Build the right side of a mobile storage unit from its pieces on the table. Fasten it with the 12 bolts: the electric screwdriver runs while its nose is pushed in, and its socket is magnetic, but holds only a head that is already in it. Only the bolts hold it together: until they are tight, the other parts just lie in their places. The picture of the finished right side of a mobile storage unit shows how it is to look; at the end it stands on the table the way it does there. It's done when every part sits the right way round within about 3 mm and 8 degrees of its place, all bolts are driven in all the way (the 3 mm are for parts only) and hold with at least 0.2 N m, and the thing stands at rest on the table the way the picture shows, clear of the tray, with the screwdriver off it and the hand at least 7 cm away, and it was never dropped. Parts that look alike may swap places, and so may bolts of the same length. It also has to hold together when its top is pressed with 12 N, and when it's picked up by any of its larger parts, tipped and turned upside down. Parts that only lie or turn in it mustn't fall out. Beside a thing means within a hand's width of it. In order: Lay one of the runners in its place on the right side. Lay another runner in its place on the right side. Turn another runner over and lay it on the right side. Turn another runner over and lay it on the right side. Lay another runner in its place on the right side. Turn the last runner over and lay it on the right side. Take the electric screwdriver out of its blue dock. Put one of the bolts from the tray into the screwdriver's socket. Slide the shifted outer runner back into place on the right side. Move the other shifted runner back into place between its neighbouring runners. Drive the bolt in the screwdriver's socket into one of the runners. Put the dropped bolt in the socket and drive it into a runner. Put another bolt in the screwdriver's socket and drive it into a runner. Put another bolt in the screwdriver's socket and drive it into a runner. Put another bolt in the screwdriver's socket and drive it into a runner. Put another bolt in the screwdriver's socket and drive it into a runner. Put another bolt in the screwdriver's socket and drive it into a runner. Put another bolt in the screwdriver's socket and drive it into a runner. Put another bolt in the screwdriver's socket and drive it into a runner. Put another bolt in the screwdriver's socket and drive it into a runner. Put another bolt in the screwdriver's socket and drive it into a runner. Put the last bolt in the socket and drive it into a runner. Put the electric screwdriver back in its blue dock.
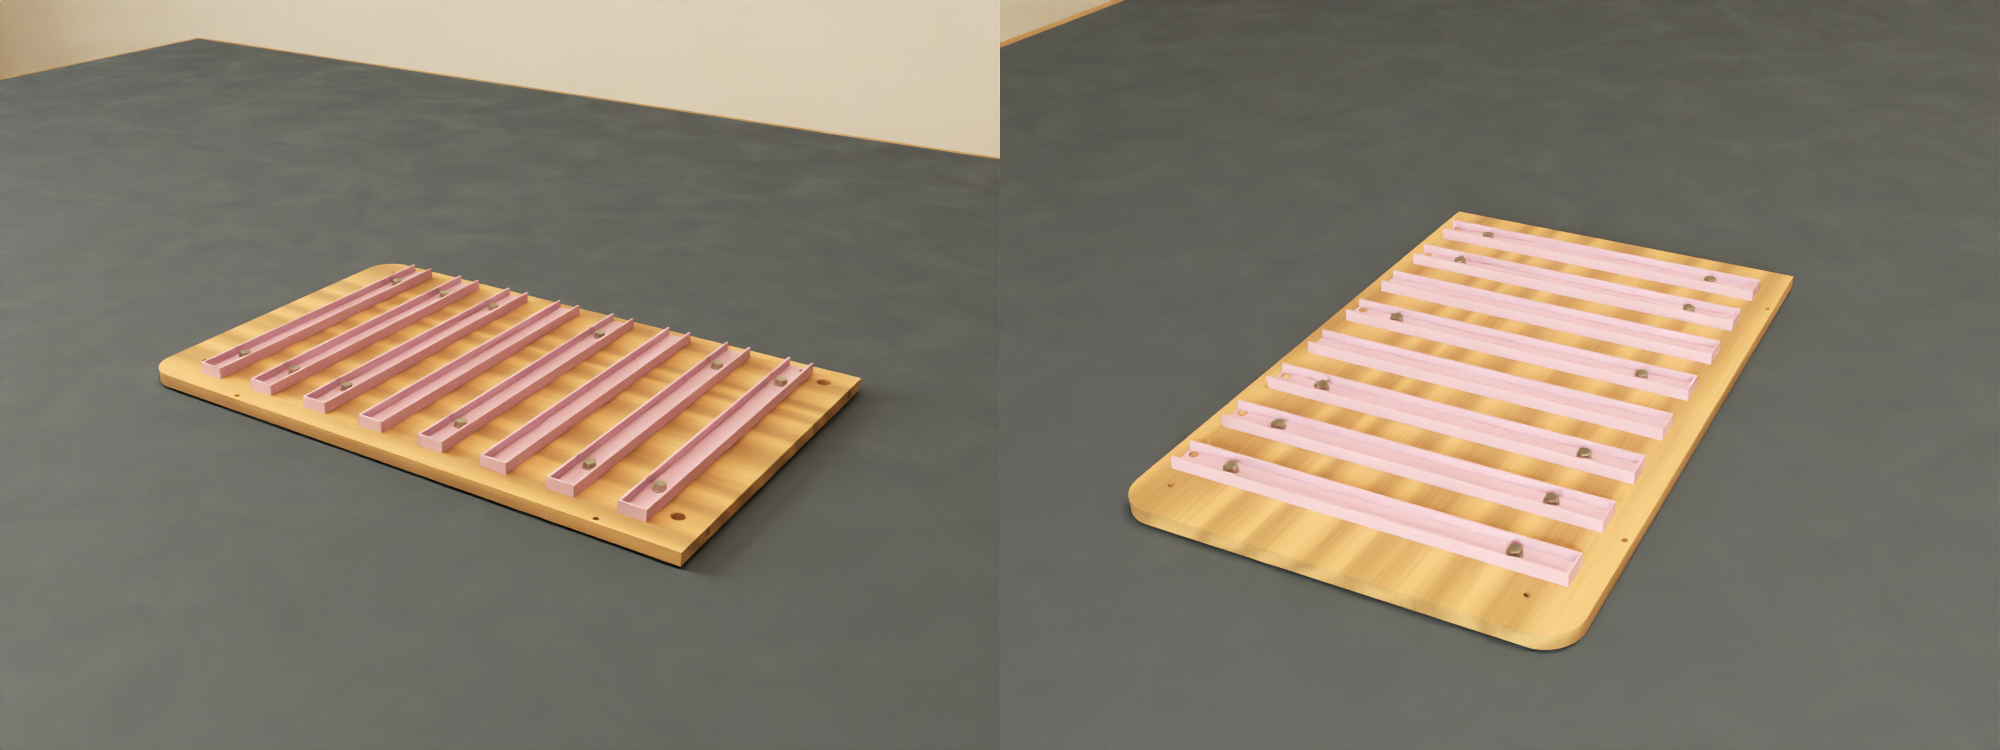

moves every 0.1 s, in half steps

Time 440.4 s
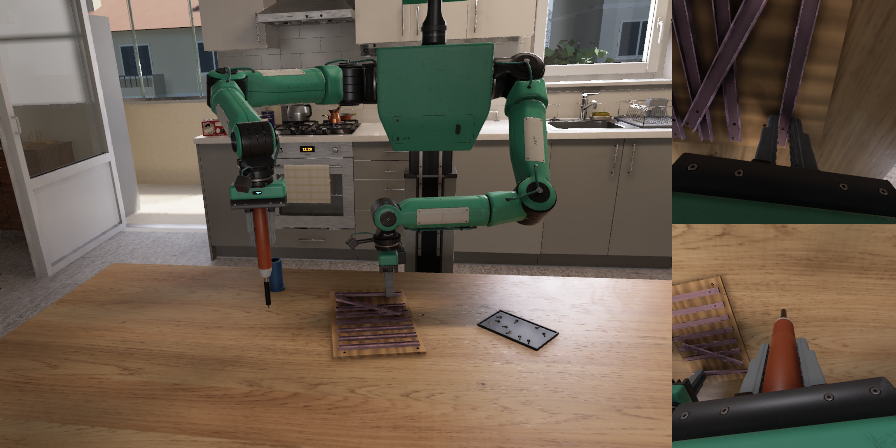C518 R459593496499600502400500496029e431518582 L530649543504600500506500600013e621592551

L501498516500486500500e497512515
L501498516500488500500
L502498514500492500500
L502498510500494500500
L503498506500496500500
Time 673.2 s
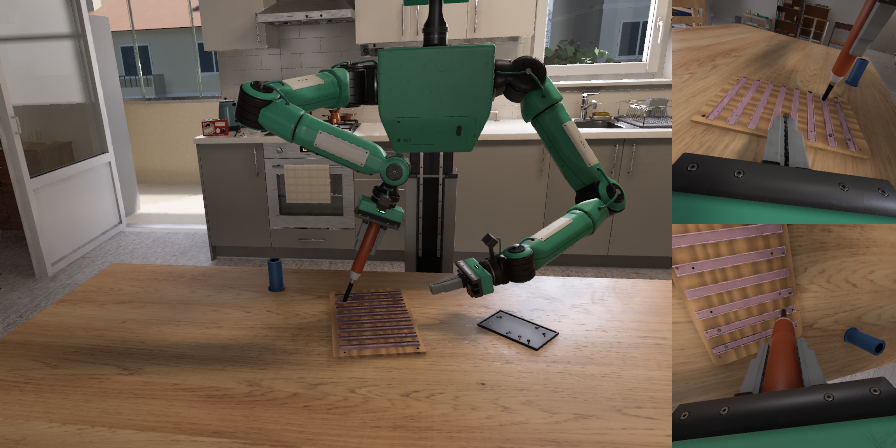C518 R515617536461592501408461498029e455527559 L552634515403521488488500599002e678600575

R521504502498498514500
R515492503499500506500
R511478502500500500500
R508456501501500492500
R508436499501500484500
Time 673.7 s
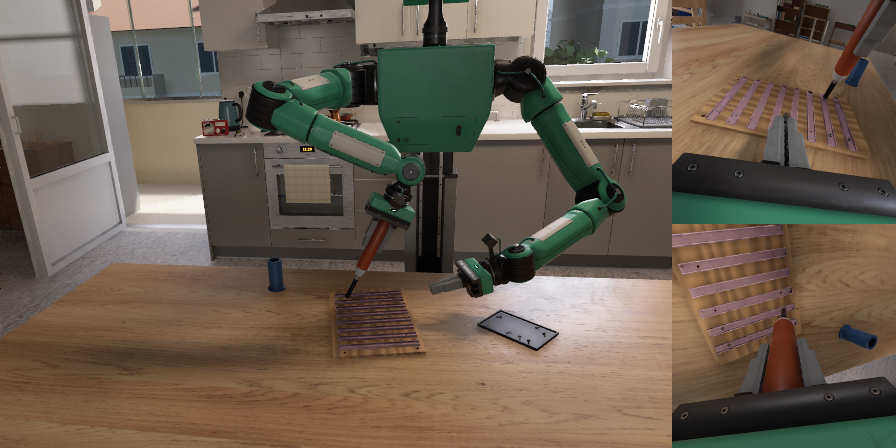C518 R519613536457590500410457497029e459526556 L552634515403521488488500599002e678600575

R513426492501500471500e456460528
R519424480500500464500
R527430471501500459500
R533440466501502459500
R544446464500502465500
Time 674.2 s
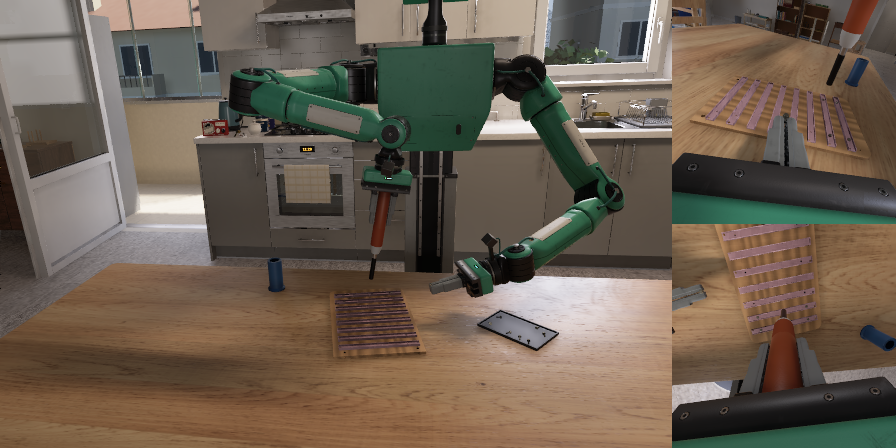C518 R524597531484599501401484497029e448519564 L552634515403521488488500599002e678600576

R557452464499500474500
R573458465500498486500
R586466467
R588482468
R580502472e575502454
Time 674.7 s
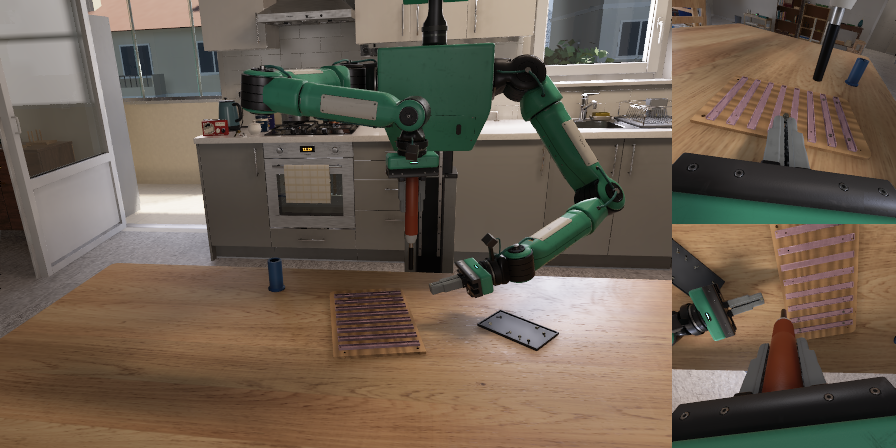C518 R543587521500600502400500497029e459518556 L552634515403521488488500599002e678600576

R558512482 Le500506498
R535514490
R514504498
R502504502
hold
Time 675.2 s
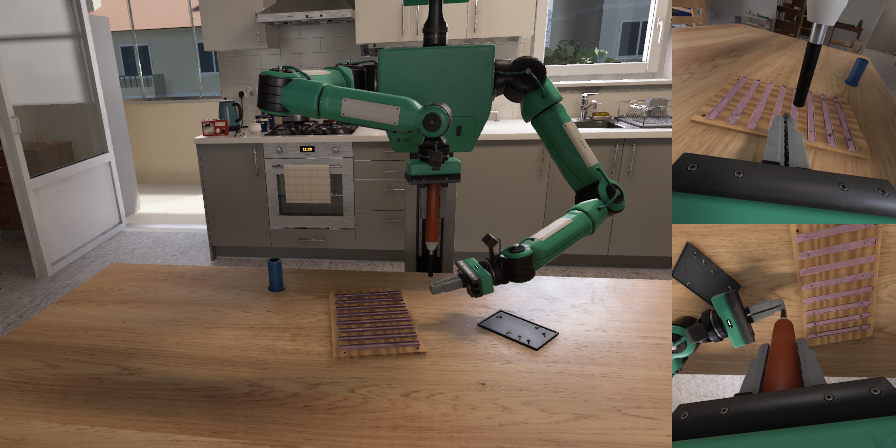C518 R552590518500600502400500497029e467519552 L552634515403521488488500599002e678601576

hold
hold
hold
R499496504
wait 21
R500500498
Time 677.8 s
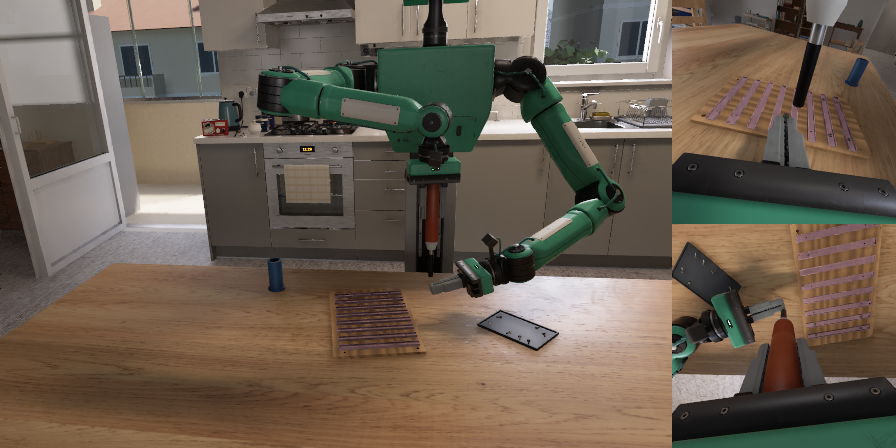C518 R552590518500600502400500497029e467519552 L552634515403521488488500599002e678601576

R501506492
R500512490
R499514492
R500510498
hold
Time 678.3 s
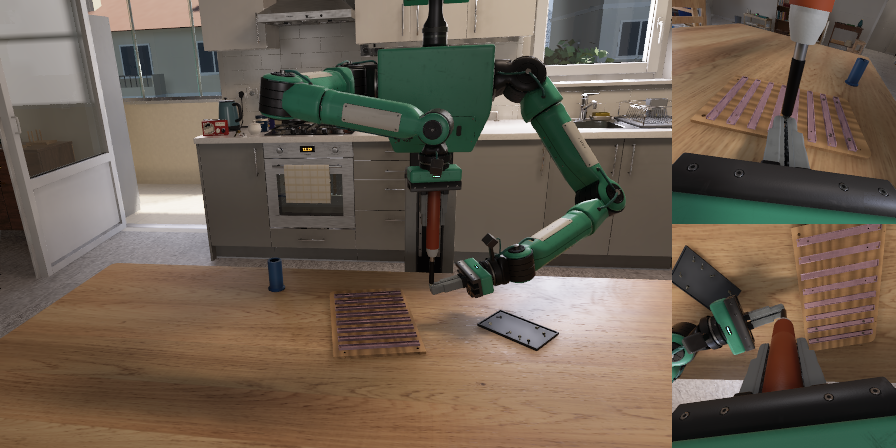C518 R552593515500600502400500497029e468521551 L552634515403521488488500599002e678601576

hold
R498496502
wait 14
R500498502
R500502502
R500504502
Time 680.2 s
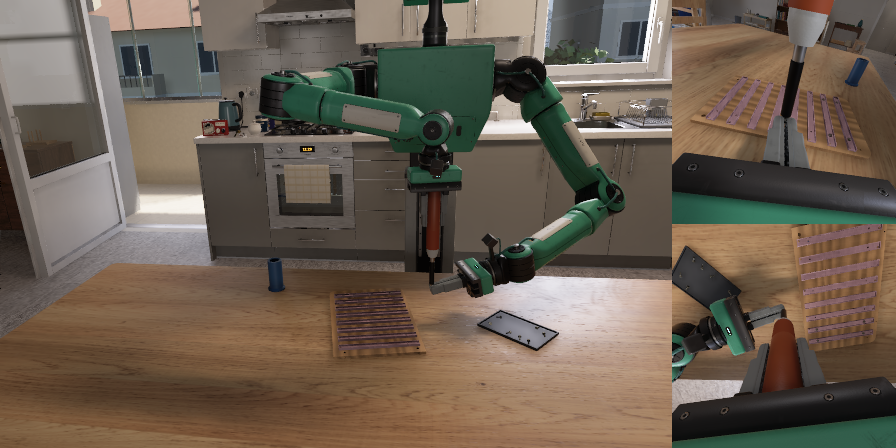C518 R552594515500600502400500497029e468521551 L552634515403521488488500599002e678600576

R498506500
R498508500
R498510502
R500510502 L498492502499500504500
L498492502498500514500
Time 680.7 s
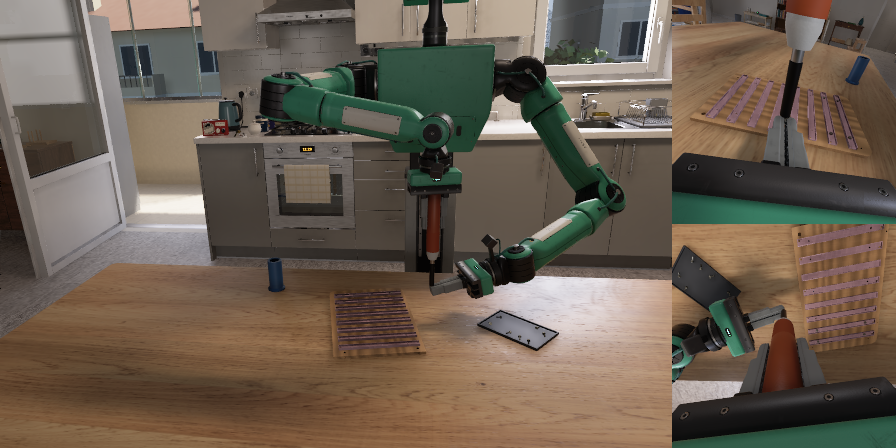C518 R552595515500600502400500497029e469522551 L552635515403521488488500599002e678601576

R499506504 L496492503498500523500
L496492501497500527500
L496492501496500523500
hold
R500504502 L498494502500498502500
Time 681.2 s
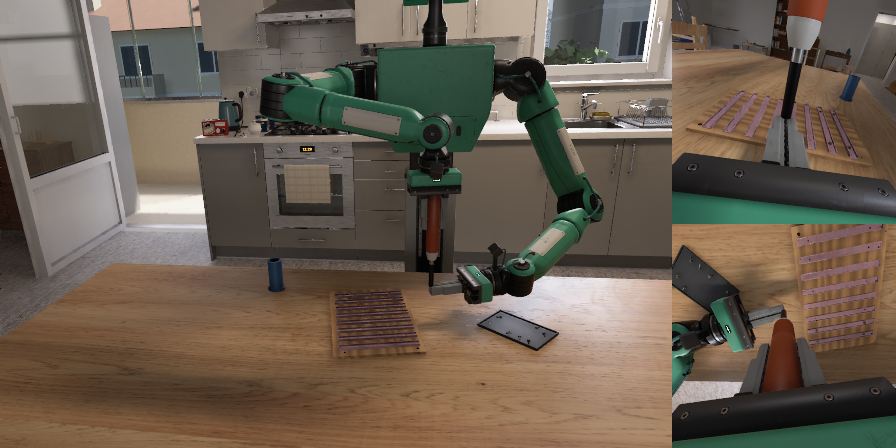C518 R552595515500600502400500496029e469522551 L551634515401505488488500599002e670609585

R500498502 L500494502500498490500
R500494502 L500494502502500486500
hold
R501500504
L499498504500500498500
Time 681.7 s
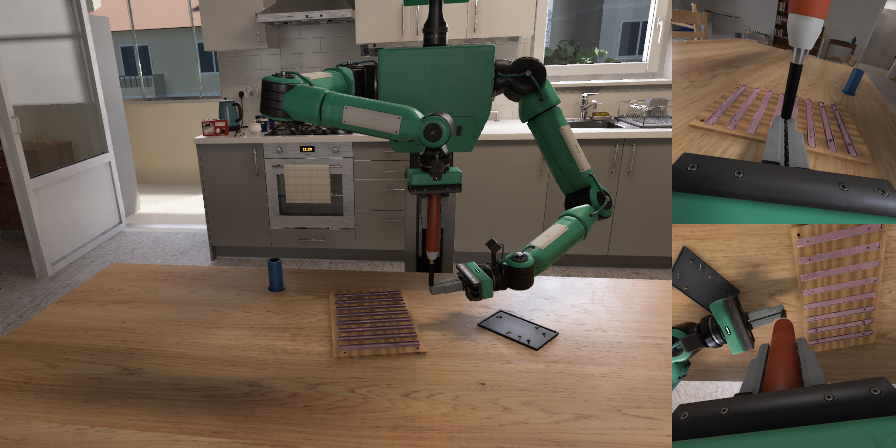C518 R552595515499600502400500497029e469522551 L552634515401512488488499599002e674606582

hold
hold
hold
hold
hold
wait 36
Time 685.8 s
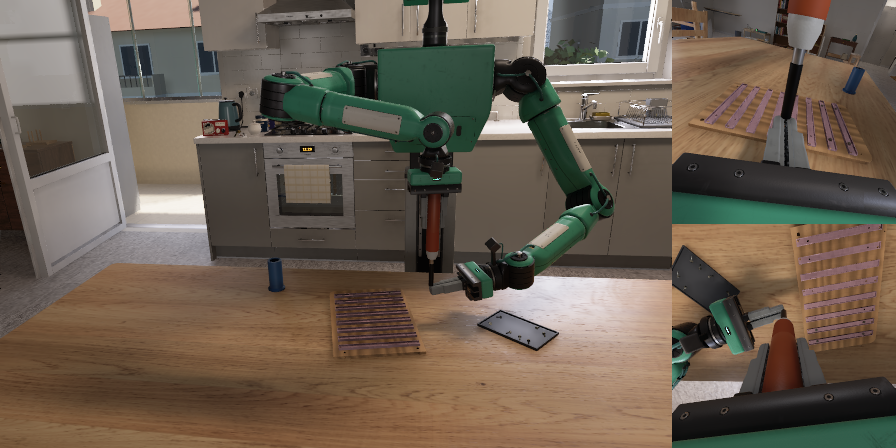C518 R552595515499600502400499497029e469522551 L552634515402513488488499599002e675605581

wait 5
R500502502
R500508502
R500510502 L498496502499500506500
L496494503498500514500
R500504502 L496494503497500519500
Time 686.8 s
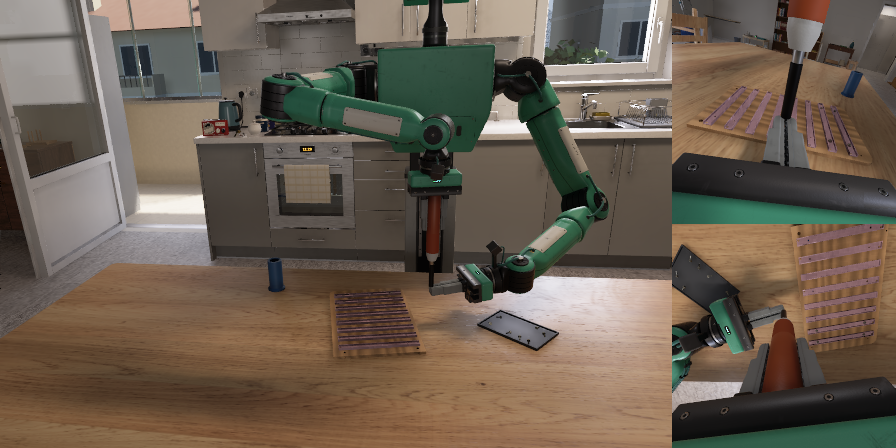C518 R552596515499600502400499496029e469522551 L552634515401508488488499599002e672607583

L496492503496500521500
L498492502497500517500
L498494502
R500500502 L500494500499500494500
R498494502 L500494502500500480500
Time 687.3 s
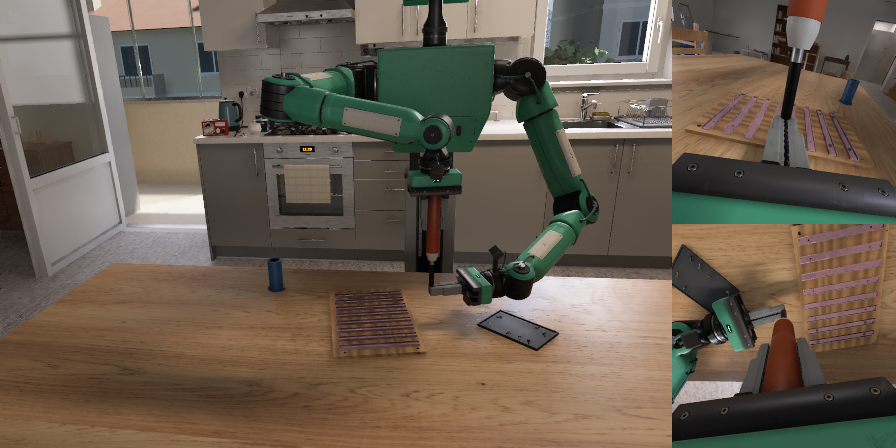C518 R552595515500600502400500497029e469522551 L551634515401504488488500599002e668610587

R500492502 L502494502502500479500
hold
hold
R498500502
hold
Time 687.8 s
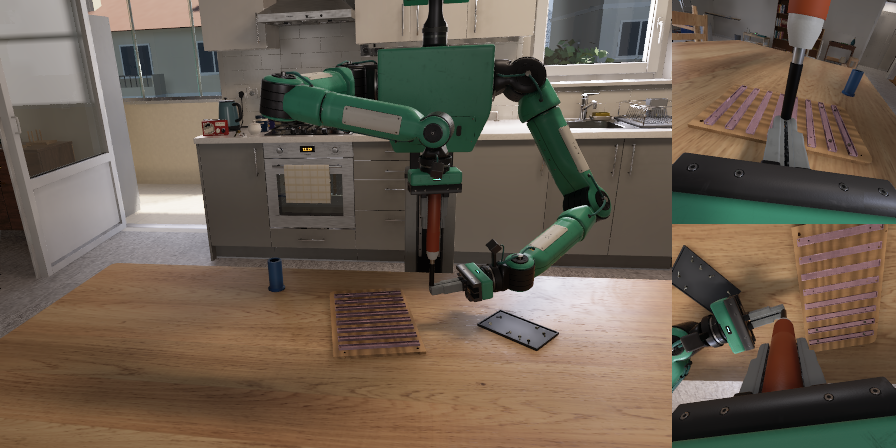C518 R552595515500600502400500497029e469522551 L552634515401511488488499599002e673606582

hold
hold
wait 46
L500496502500500500514
L500498502500500500512
hold
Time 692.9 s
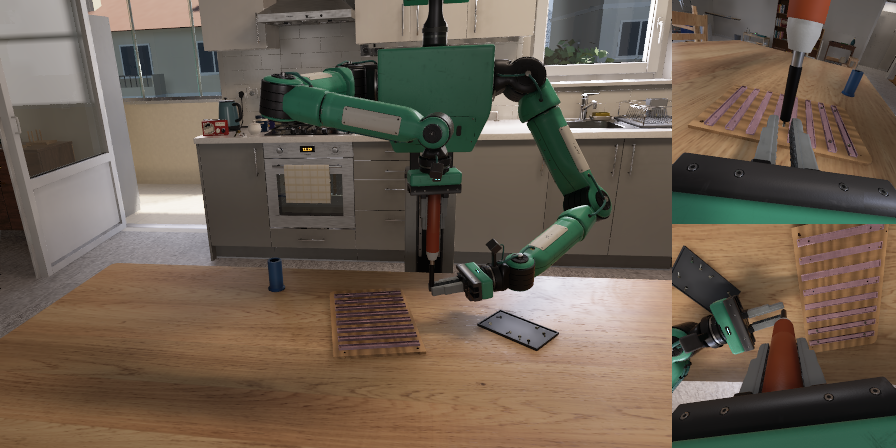C518 R552595515500600502400500497029e469522551 L552634515401511488488499599014e673606582

hold
hold
hold
hold
R492490503 L509498503
R483484507 L523496504500500498496
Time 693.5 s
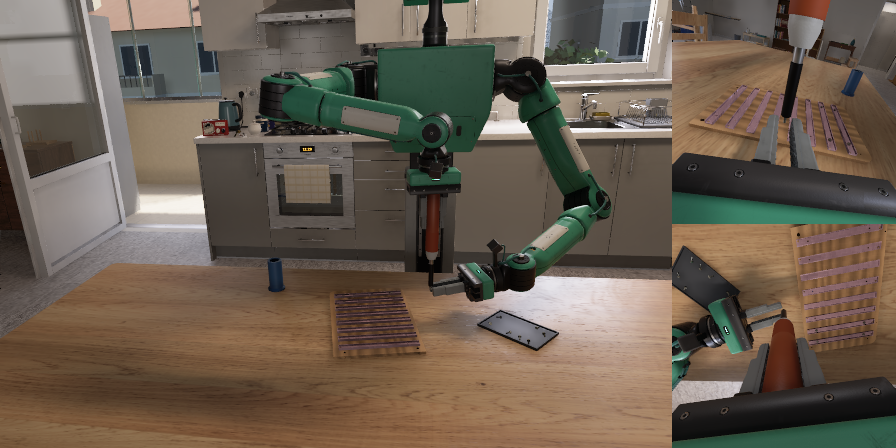C518 R551594515500600501400500497029e468522551 L553634515401511488488499599014e674606583

R462484513 L545496502505500483500
R437494521 L564500497513498461500
R423504524 L571502490517496448500
R423512524 L565504487519496446500e568362389
R429514523 L558502486519496448500e536380406
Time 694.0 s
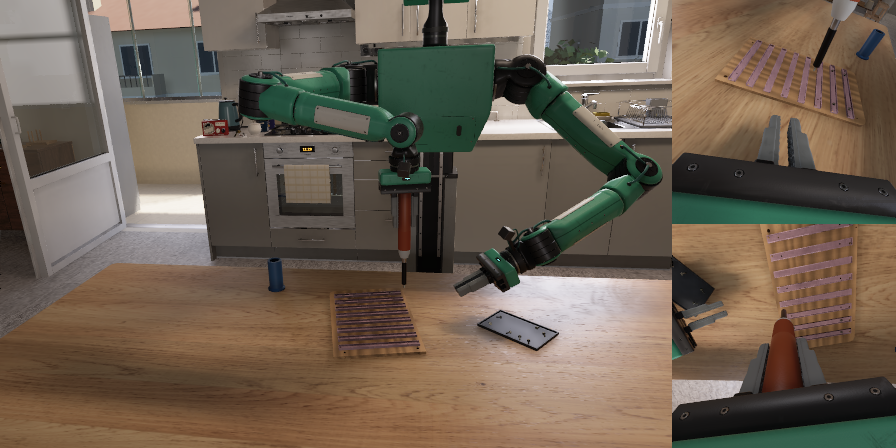C518 R535595520500600501400500497029e455521559 L569635513413547490484492598010e693583565

R425514525 L556504484521492444500
R420514528 L556506484520490440500
R412518530 L558506482519488434500
R406524533502500500500 L561508479520484429500
R410530530 L565508476520480427500
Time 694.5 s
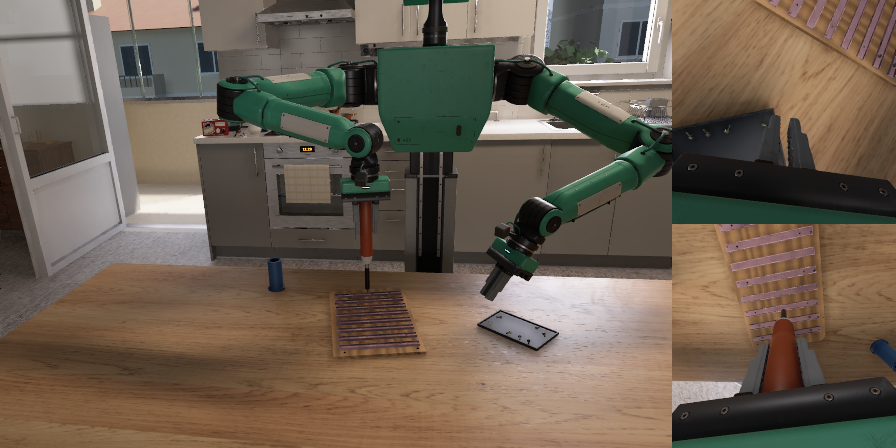C518 R515600526500600502400500497029e438524573 L583637508448585493469488594010e693562549

R423536524 L569508476518480428500
R442536518e472510537 L577512476515478432500
R464530512 L587518475512476443500e462486468
R481516507e494504509 L589528476510478462500
R495506505 L582542482505482481500
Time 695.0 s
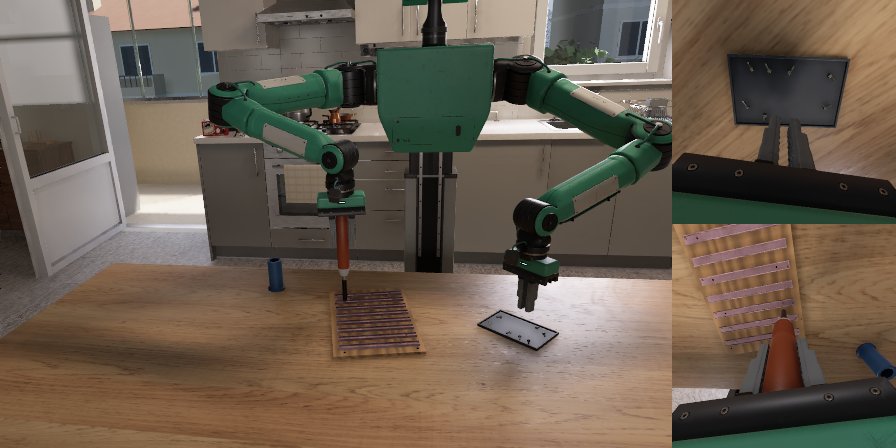C518 R501609530500600502400500497029e430527583 L606642500499600500446500584010e684557540

L561542487501488494500
L534540498
L512524500
L502512502
hold
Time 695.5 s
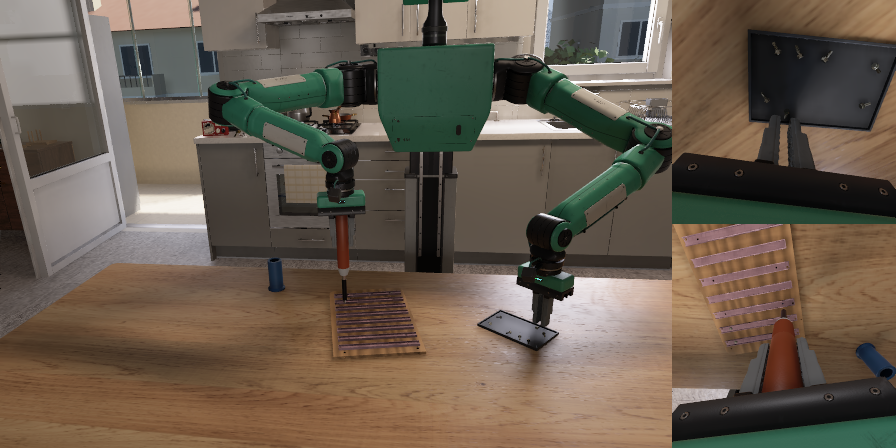C518 R501609530500600502400500497029e430526583 L612650499501600500443501582010e686559542

hold
hold
hold
hold
hold
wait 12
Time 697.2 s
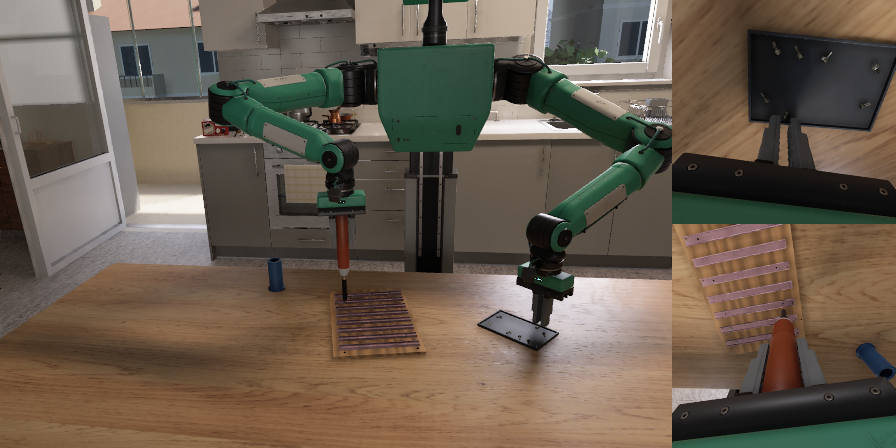C518 R501609530500600502400500497029e430526583 L612650499501600500443501582010e686559542

hold
hold
hold
hold
hold
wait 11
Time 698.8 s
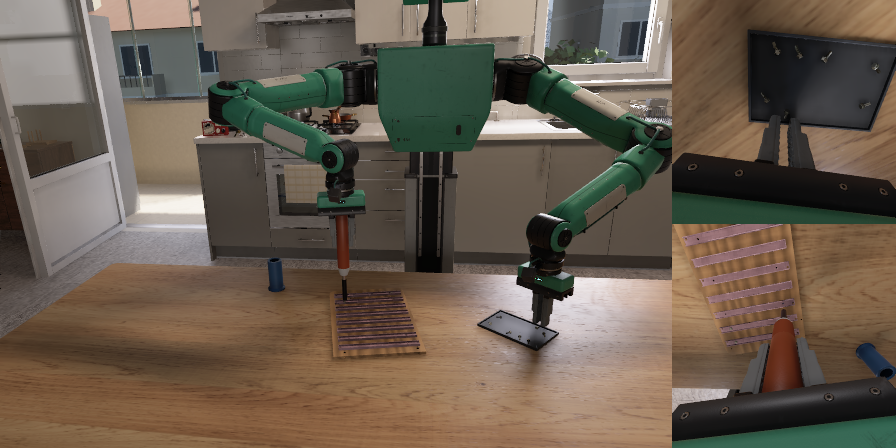C518 R501609530500600502400500497029e430526583 L612650499501600500443501582010e686559542

hold
hold
hold
hold
hold
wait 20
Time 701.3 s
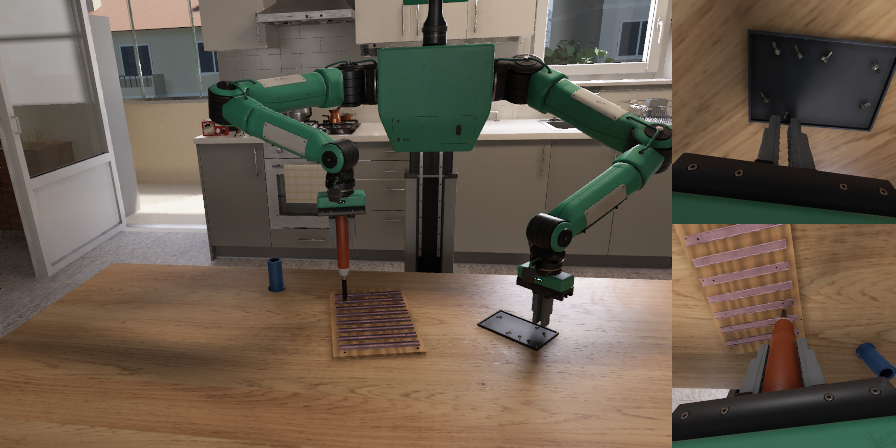C518 R501609530500600502400500497029e430526583 L612650499501600500443501582010e686559542

hold
hold
hold
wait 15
L498498500
R501500496 L491498497500502502500
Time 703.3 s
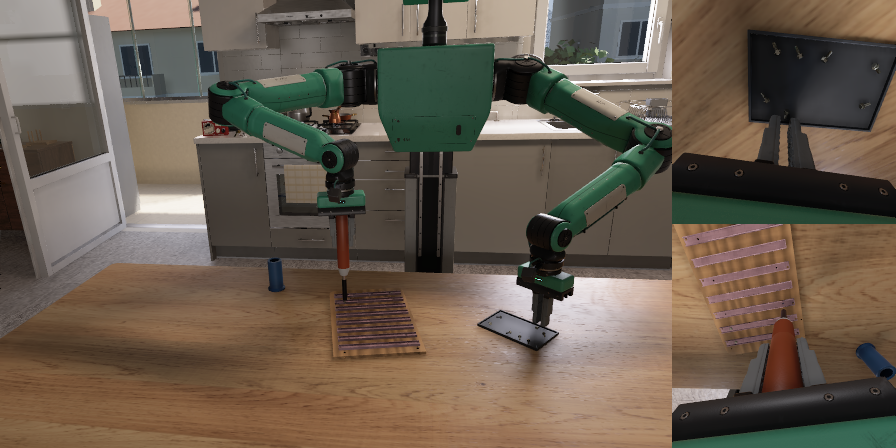C518 R501609530500600502400500497029e430526583 L612650499501600500443501582010e686559542

R500502488 L485498495500504502500
R500504486 L487502494
R500504488 L493506497500502500500
R501502494 L500508500
R502500500 L502508502
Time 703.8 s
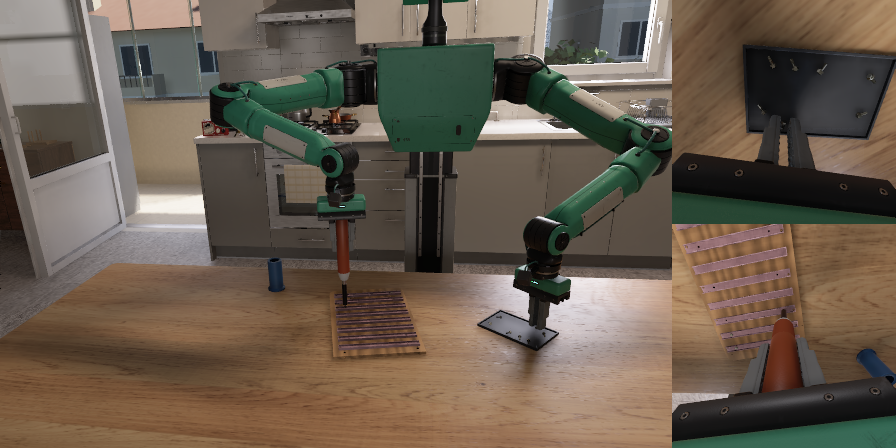C518 R501611527500600502400500497029e432527581 L610651497500600500444500583010e684560541

L500506502
hold
hold
L500498502500500500497
hold
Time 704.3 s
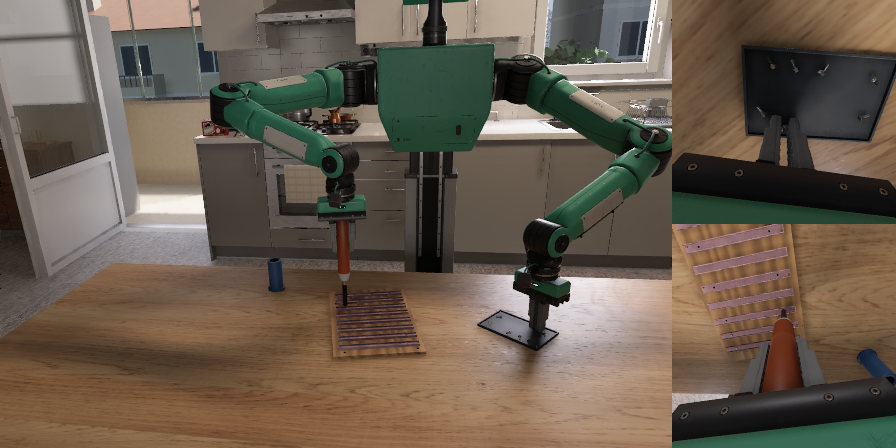C518 R501611527500600502400500497029e432528581 L609652497500600500444500583006e683561541

hold
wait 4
L496492499
L491488494
L486494490
L484504493
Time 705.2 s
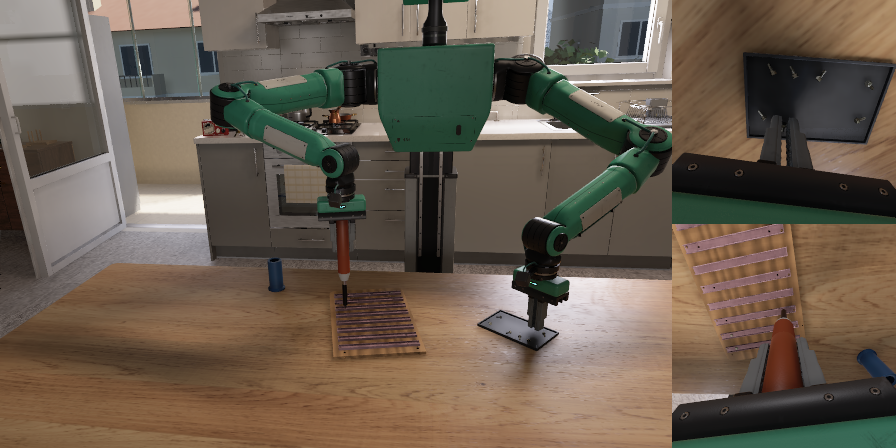C518 R501611527500600502400500497029e432527581 L608651496500600500444500583007e682561540

hold
L498500500498500500504
hold
L500498502500500500500
hold
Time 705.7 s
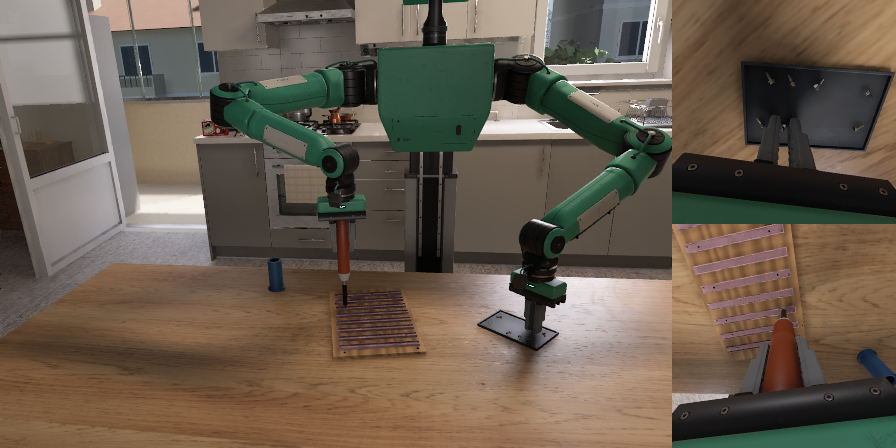C518 R501611527500600502400500497029e432527581 L606652495500600500444500583011e680561540

L500498502
L505492503
L507488507
L512486508
L514490510
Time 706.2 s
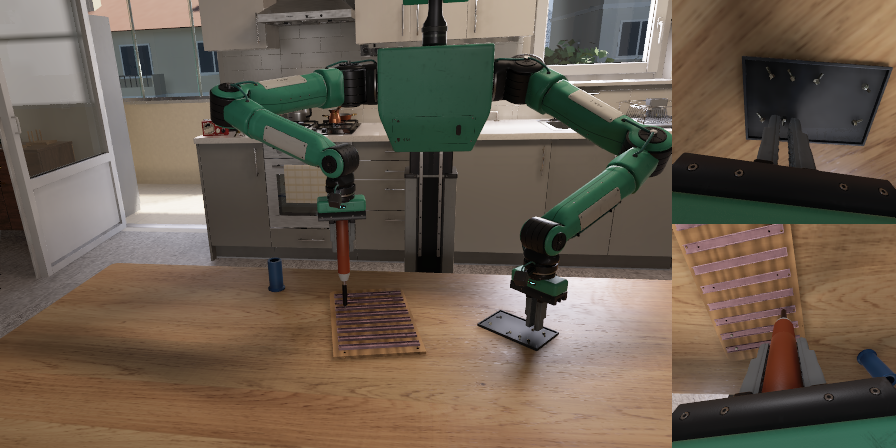C518 R501611527500600502400500497029e432528581 L608650496500600500444500583011e682560540

hold
hold
hold
hold
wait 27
L501500504500500500503
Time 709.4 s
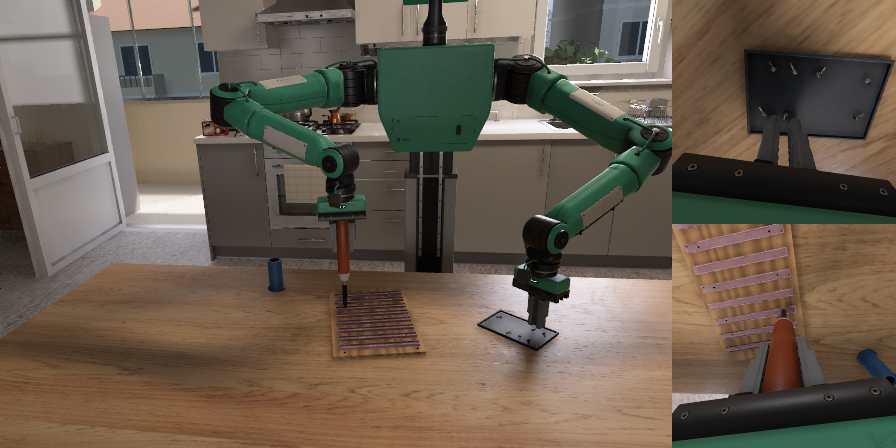C518 R501611527500600502400500497029e432528581 L609650496500600500444500583011e683560541

R500498502 L503506504500496500500
R500500502 L503512504500494500496
R500502502 L502512502500494500500
R500504502 L500510502
R500506502 L500506502
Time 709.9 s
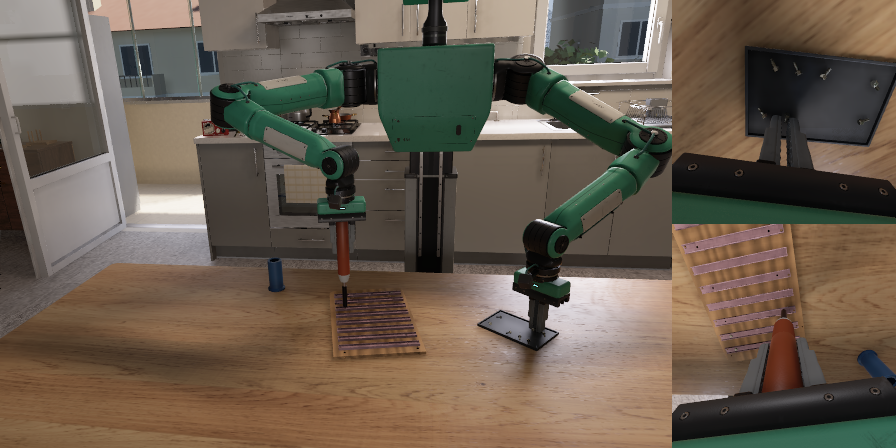C518 R501613527500600502400500497029e432528581 L609652497500600500441500581007e683561541

R502506502
hold
hold
hold
L500502502500500500493
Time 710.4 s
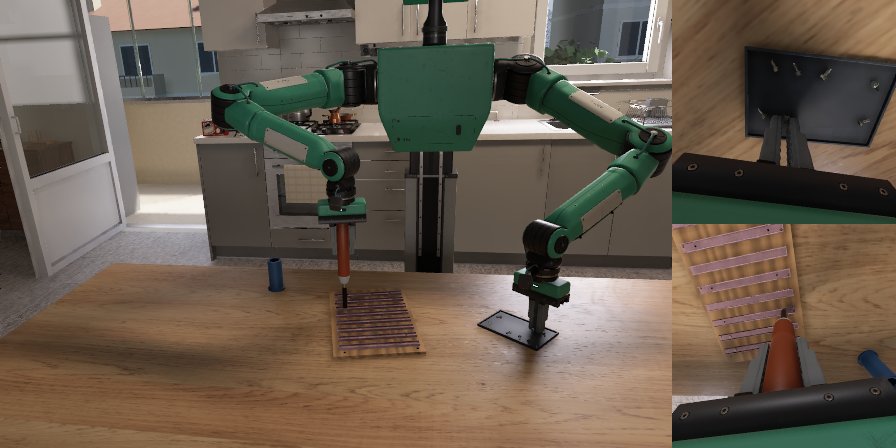C518 R501613527500600502400500497029e432528581 L609652497500600500441500581007e683561541

hold
hold
hold
hold
hold
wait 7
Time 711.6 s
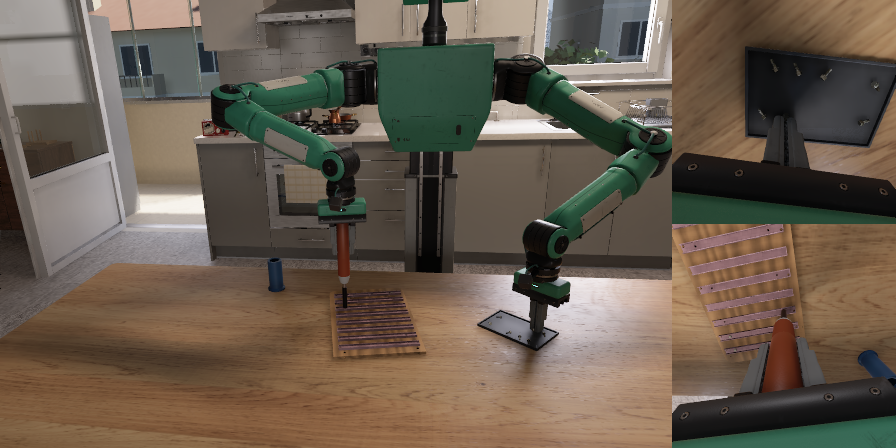C518 R501613527500600503400500497029e432528581 L609652497500600500441500581002e683561541

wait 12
R500502502 L501500504
R500506502 L501488504
R500510502 L499472504500502500500
R500510502 L493448505500508500500
L482432511500514502500
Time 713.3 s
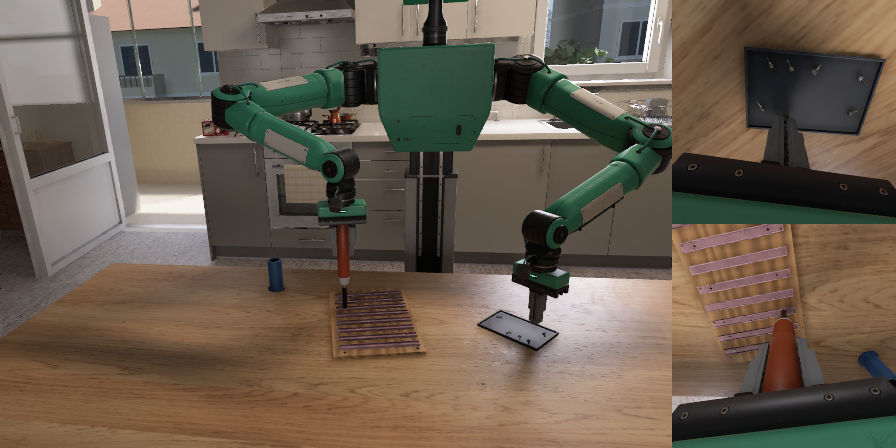C518 R501614527500600503400500497029e432529581 L608645498500600500444500583002e684559541

L459432521497520515500
L435446534495524531500
R498506502 L424466542490526548500
L420480540486526561500
R500508502 L420490540483526568500
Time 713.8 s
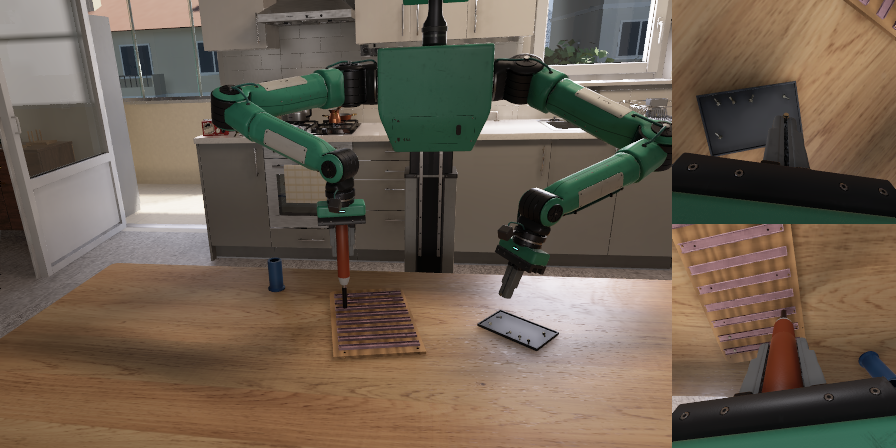C518 R501614527500600503400500497029e432529581 L590635506463593495466491594002e691559546

L419492537480524571500e532536545
L421492534478518571500
L420492530478516569500
L423494524477512563500
L426498517477508557500e475604563
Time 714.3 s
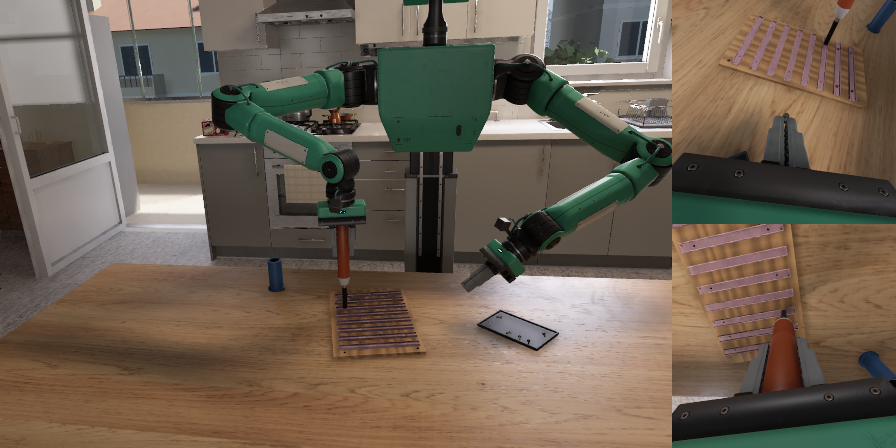C518 R501614527500600503400500497029e432529581 L570633514417555491486496599002e695571556

L425500513483504554500
L422500510487502551500
R500508502 L427498503492498544500
R500508502 L447502499495498527500
L467502498498498513500
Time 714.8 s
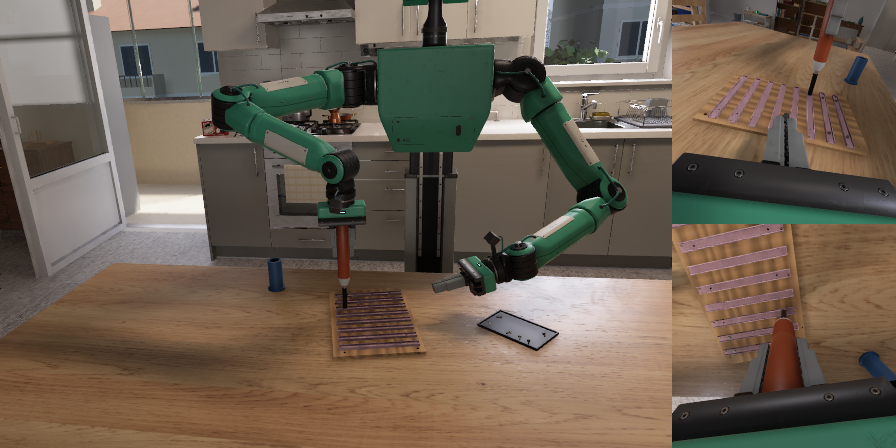C518 R501615527500600503400500497029e433530581 L553633515403521488488500599002e680600576

hold
L496500501
hold
hold
hold
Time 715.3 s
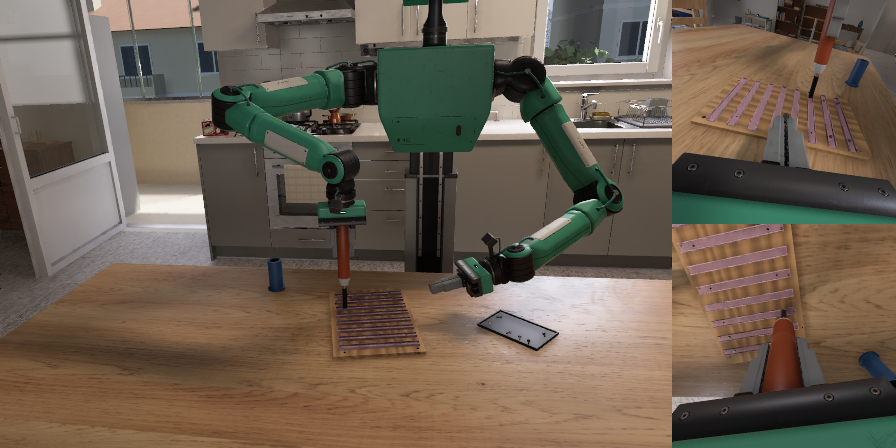C518 R501615527500600503400500497029e433530581 L552633515403521488488500599002e678601576

hold
R500506502
R500508502
hold
hold
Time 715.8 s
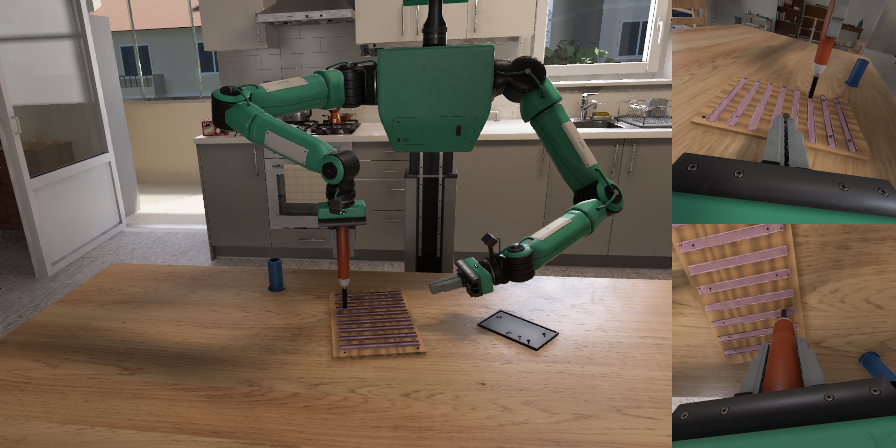C518 R501615527500600503400500497029e433530581 L552633515403521488488500599002e678601576

hold
hold
hold
hold
hold
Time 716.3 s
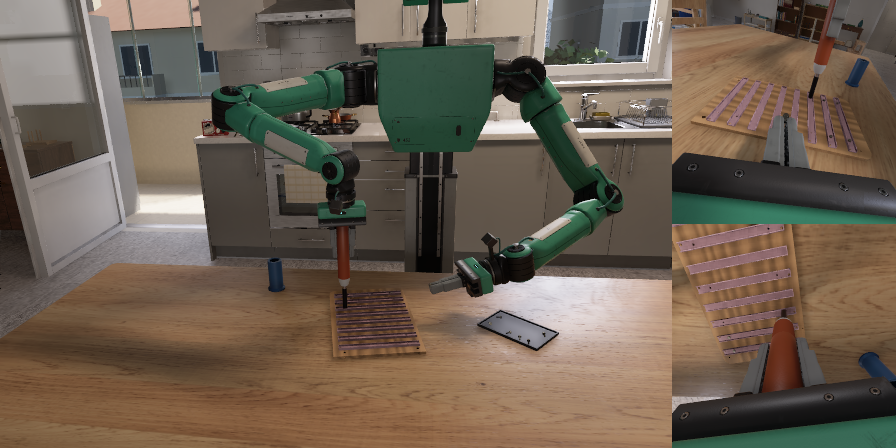C518 R501615527500600503400500496029e433530581 L552633515403521488488500599002e678601576

hold
hold
hold
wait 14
R504504501498500502500
R511496502497500507500
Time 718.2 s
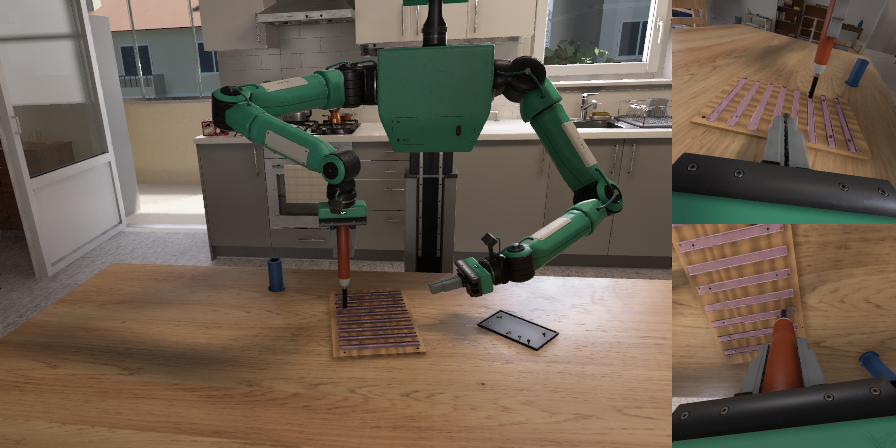C518 R501615527499600503400499497029e433530580 L552633515403521488488500599002e678601576

R519494503497500515500
R531496503498500523500
R541500503497500531500e563490430
R547504504498500535500 Le498500498
R547506504498500535500
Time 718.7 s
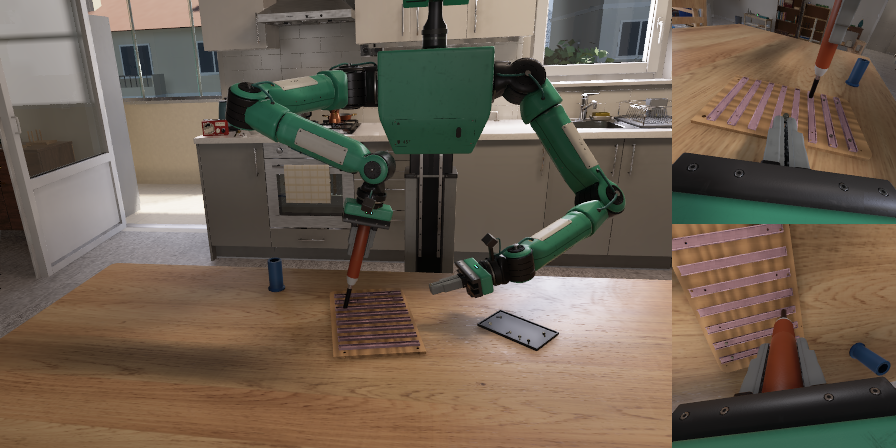C518 R511615527473596501404473497029e446527566 L552633514403521488488500599002e678602576

R543506503497500531500
R535506504499500527500
R527504501499500518500
R519498503498500513500
R511486502499500504500
